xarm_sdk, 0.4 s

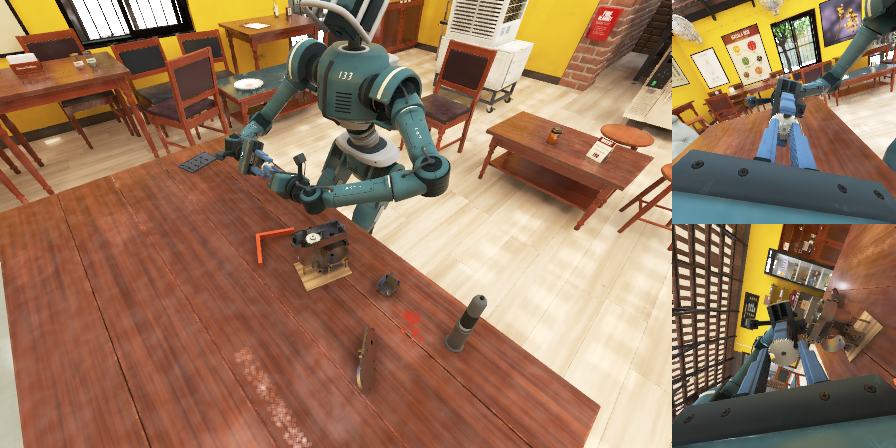R 443 59 249, 0 100 8, 49 7 -87, 39. L 442 81 251, 0 -100 -6, -87 3 -49, 16. Base. Camera 806 777 766, -48 -53 -70, -74 67 1
right.set_servo_cartesian([443.3, 58.9, 248.7, -84.5, -29.2, -2.6])
right.set_gripper_position(302)
left.set_servo_cartesian([442.4, 80.8, 250.7, -96.6, -60.1, -174.4])
left.set_gripper_position(127)
base.move(0.0, 0.0, 0.0)

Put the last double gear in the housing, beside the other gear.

right.set_servo_cartesian([442.7, 59.8, 248.7, -84.4, -29.2, -2.6])
right.set_gripper_position(388)
left.set_servo_cartesian([442.4, 79.9, 250.7, -96.6, -60.1, -174.5])
left.set_gripper_position(0)
